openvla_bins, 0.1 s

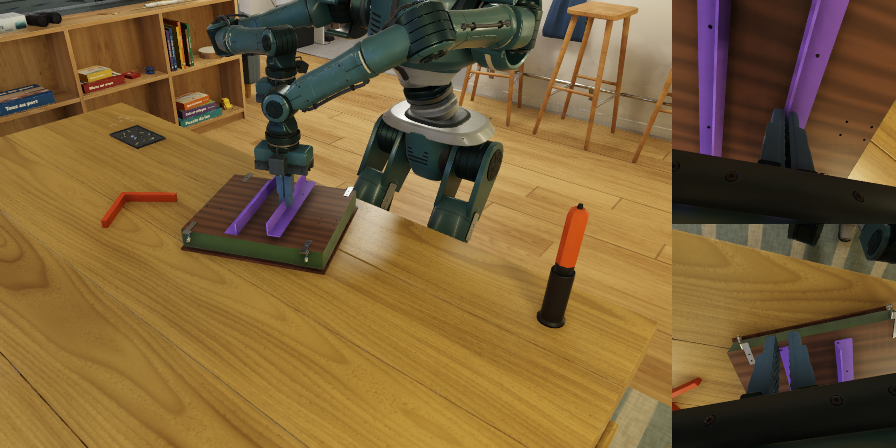R -121 -216 1319, 0 85 53, 96 15 -23, 11. L -105 -52 1185, 0 85 52, 96 14 -23, 2. Base. Camera 661, 0 -85 -52

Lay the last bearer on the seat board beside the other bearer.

128 128 128 128 128 128 26 127 130 129 128 128 128 0 128 128 128
